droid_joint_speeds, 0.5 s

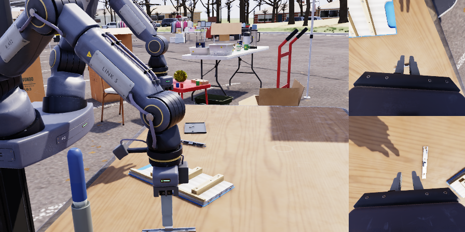R joints 9 56 -17 67 -6 52 -29, 577 -370 847, -1 0 -100, -24 97 0, 26. L joints -39 38 -41 112 7 39 49, 422 170 932, -1 0 -100, -76 64 0, 12. Torso joints 553. Base. Camera 738 -965 1231, -22 94 -27, 98 22 -4

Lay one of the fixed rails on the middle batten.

[-0.16, 0.08, -0.02, 0.25, -0.01, -0.27, 0.19, 0.76, 0.00, 0.00, 0.00, 0.00, 0.00, 0.00, 0.00, 0.89, 0.000, 0.000, 0.000, 0.000]
